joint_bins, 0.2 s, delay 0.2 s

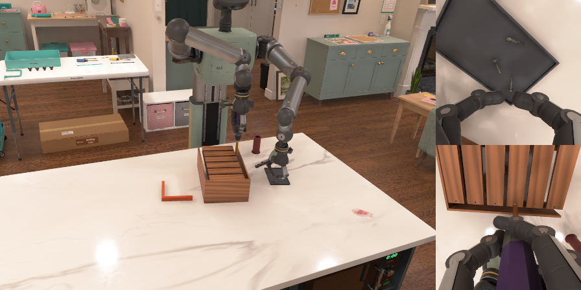R joints 121 23 -120 107 -65 20 -1, 516 -109 1026, 4 0 -100, -99 12 -4, 23, tips 0 -10 144, 23 -9 141, 0 30 146, -23 -8 141. L joints 81 6 -111 57 -69 8 -19, 593 64 789, -6 -2 -100, 95 32 -7, 8, tips 0 14 129, 23 -102 129, 0 -12 131, -23 -103 129. Torso joints 756. Base. Camera 1864 -816 1729, -81 36 -46, 38 92 5

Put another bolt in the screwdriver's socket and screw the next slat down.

127 128 128 129 128 127 129 17 128 128 128 128 128 128 128 128 128 128 128 128 128 128 128 128 128 128 128 17 128 128 128 128 128 128 128 128 128 128 128 128 128 128 128 128
